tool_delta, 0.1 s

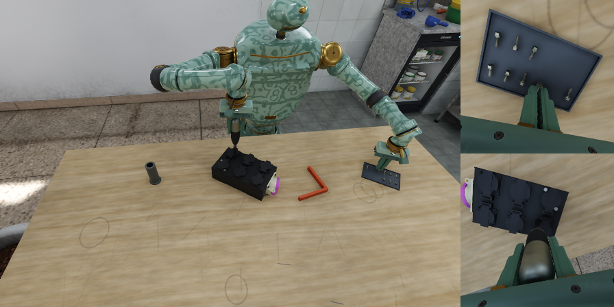R 23 573 672, 0 100 -2, -100 0 5, 34. L 660 776 669, 0 100 0, -94 0 35, 3. Base. Camera 797, 0 72 69, 100 -1 0

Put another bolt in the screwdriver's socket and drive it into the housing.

R501500489500500500490 L502507473496501490501
